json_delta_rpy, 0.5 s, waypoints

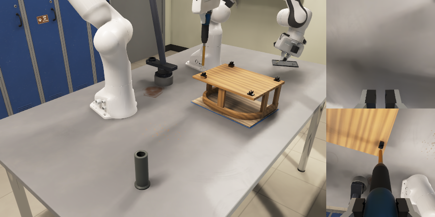R 289 -78 382, 2 0 -100, 19 -98 0, 34. L 415 577 78, -11 -40 -91, 37 83 -41, 10. Camera 939 -1093 620, -58 67 -47, 76 65 0

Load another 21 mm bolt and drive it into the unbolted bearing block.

{"right": {"position": {"x": 0.1, "y": -0.2, "z": 0.9}, "rotation": {"roll": 0.1, "pitch": 0.0, "yaw": 0.0}, "grip": 0.00}, "left": {"position": {"x": -33.5, "y": 119.0, "z": -28.0}, "rotation": {"roll": 20.2, "pitch": -7.0, "yaw": -31.0}}}
